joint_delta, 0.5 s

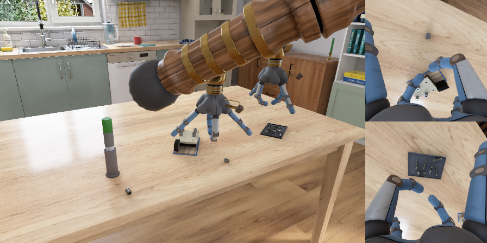R joints 64 96 -121 114 83 -59 -18, 570 -390 129, 0 0 -100, 38 92 0, 24, tips 0 -22 163, 144 0 159, 0 22 163, -144 0 160. L joints 27 61 -96 100 60 -90 33, 600 -9 79, 1 0 -100, -75 67 -1, 25, tips 0 22 163, 146 0 158, 0 -22 163, -146 0 158. Torso joints 384. Base. Camera 19 726 524, 66 -65 -38, -70 -71 0

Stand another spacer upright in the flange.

R499500500499500500500499t500501500i502500498m500500500r497500497 L540484425578472511450501t500500500i499500501m500499500r500500500 B500500500
